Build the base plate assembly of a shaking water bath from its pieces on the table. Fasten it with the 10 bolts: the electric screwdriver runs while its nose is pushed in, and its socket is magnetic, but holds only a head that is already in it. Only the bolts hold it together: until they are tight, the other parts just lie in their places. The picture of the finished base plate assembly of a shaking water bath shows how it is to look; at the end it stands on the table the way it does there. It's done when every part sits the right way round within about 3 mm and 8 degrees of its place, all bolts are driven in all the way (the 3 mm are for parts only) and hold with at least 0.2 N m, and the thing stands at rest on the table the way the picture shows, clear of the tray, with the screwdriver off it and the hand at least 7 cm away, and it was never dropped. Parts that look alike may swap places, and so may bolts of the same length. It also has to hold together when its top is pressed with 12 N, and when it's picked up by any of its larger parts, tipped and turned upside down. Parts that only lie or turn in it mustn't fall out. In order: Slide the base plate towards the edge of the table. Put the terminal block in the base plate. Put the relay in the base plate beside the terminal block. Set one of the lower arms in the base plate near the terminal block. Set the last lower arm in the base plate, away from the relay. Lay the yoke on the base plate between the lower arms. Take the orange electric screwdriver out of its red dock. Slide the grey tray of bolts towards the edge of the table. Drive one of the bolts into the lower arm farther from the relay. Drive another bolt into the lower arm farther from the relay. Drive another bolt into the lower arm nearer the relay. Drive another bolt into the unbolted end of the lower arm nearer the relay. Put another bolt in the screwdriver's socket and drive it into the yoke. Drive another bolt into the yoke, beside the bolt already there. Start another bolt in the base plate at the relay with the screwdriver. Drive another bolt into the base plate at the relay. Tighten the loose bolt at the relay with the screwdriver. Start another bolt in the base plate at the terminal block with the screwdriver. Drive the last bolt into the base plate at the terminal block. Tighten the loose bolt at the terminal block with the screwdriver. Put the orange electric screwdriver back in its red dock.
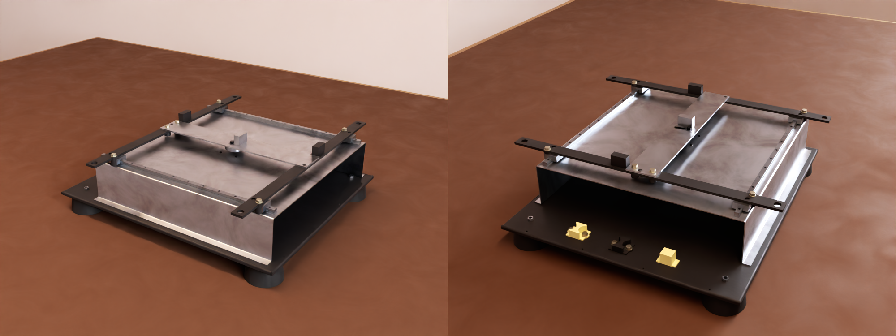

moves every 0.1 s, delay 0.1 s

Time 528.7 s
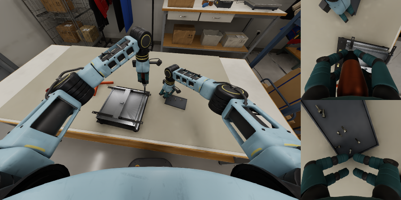C556 R532654362500600500425500434008t519488609i519512609m481512609r481488609e568577297 L491605352501600498497498400011t519514630i519487630m481495629r481505629e437568301 E500555

L499504498i510527484m509532475
L499502498i510527484m509532475
L499499499i510527484m509531475e499496501
L499497499i511527484m510531475r498470479
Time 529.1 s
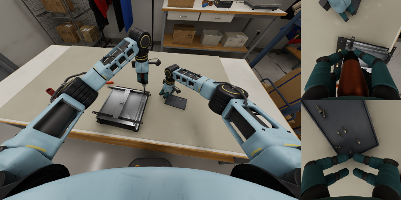C556 R532654362500600500425500434008t519488609i519512609m481512609r481488609e568577297 L491606352501600498499498400011t519514630i519487630m481496629r481505629e439572300 E500555

L498497499i511527485m510531476r498470479e498492502
L498498499i511527484m510531475r498470478
L498498499i511527484m510531475r498470478e497492501
Li511527484m510531475r498470478
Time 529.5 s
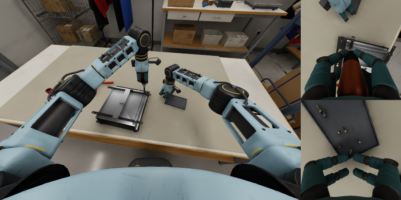C556 R532654362500600500425500434008t519488609i519512609m481512609r481488609e568577297 L491605352501600498499498400011t519514630i519487630m481496629r481505629e438570300 E500555

L499498498i511527484m510531475r498470478
Li511527485m510531476r498470478
Li511527485m510531476r498470478
Li510527485m510531476r498470478
Li510527485m510531476r498470478
Li510527485m510531476r498469478
Li510527485m510531476r498469478
Li510527485m510531476r498469478
Li510527485m510531476r498469478
Li510527485m510531476r498469478
Li510527485m510531476r498469478
Li510527485m510531476r498469477
Li510527485m510531476r498469477
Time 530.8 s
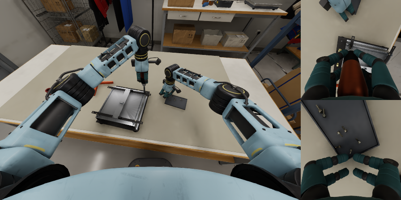C556 R532653361500600500425500434008t519488609i519512609m481512609r481488609e568577297 L491604352501600498499498400011t519514630i519487630m481496629r481505629e437569301 E500555

L499499498i510527485m510531476r498469477
L499501498i510527485m510531476r498469477
L499503499i510527485m510531476r498469477
L499505499i510527485m510531476r498469477
Li510526485m510531476r498469477
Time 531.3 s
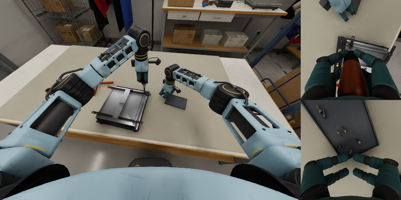C556 R532653362500600500425500434008t519488609i519512609m481512609r481488609e568577297 L490605352501600498499498400011t519514630i519487630m481496629r481505629e437569301 E500555

Li510526485m510531476r498469477
Li510526485m510531476r498469477
L499503498i510526485m510531476r498469477
Li510526485m510531476r498469476
